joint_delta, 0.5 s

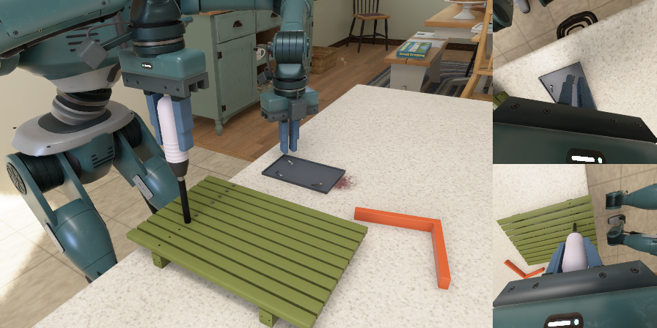R joints 89 40 -77 109 -87 101 -21, 424 -145 183, 1 0 -100, -100 0 -1, 33. L joints 87 42 -102 106 -96 78 30, 435 166 40, 0 0 -100, 57 82 0, 10. Torso joints 314. Base. Camera 780 -465 394, -52 71 -48, 82 57 -4

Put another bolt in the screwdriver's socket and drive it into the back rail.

R496501497500497497499467 L490484498477495492495500
